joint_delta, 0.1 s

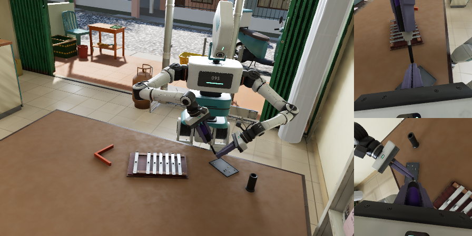R joints 77 39 -75 104 -84 72 31, 450 -36 941, 1 51 -86, 52 -74 -43, 30. L joints 59 44 -75 99 -81 54 -49, 450 36 841, 0 -70 -72, -100 0 0, 2. Torso joints 342. Base. Camera 1704 -251 1703, -89 3 -46, -2 100 9

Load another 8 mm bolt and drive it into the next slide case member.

R500495500497500504364490 L498500500500501498497502 T501 B500500500
